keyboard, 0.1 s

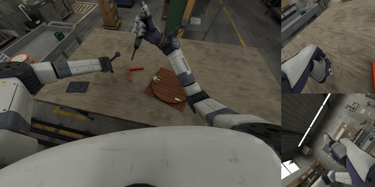R -27 183 414, -69 -38 -62, -53 -32 78, 0, tips 68 94 79, 22 37 68, 6 32 60, -11 29 58, -27 37 69. L -227 560 519, 18 97 18, 70 0 -71, 0, tips 18 -40 106, 19 -53 108, 7 -45 66, -10 -42 59, -22 -41 54. Base. Camera 607, 0 87 50, 100 0 0

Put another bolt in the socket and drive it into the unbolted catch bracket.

L> d10 r7 s6 i1 e3 l5
